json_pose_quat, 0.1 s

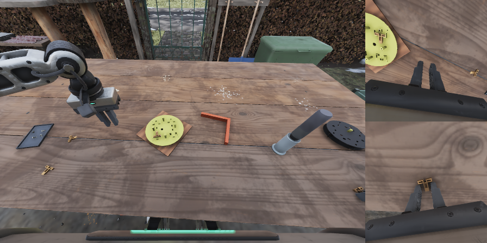R 181 -549 13, 0 0 -100, 25 -97 0, 22. L 385 245 106, 1 0 -100, -19 98 0, 15. Base. Head 0 50. Camera 117 0 430, 64 0 -77, 0 -100 0
{"right": {"position": [0.181, -0.549, 0.013], "rotation": [0.000, 0.992, 0.123, -0.001], "gripper": 0.022}, "left": {"position": [0.385, 0.245, 0.106], "rotation": [0.004, -0.094, 0.996, 0.001], "gripper": 0.015}, "base": [0.000, 0.000, 0.000], "head": [0.000, 0.874]}

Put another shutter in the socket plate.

{"right": {"rotation": [0.001, 0.992, 0.123, 0.000], "gripper": 0.016}, "head": [-0.001, 0.872]}
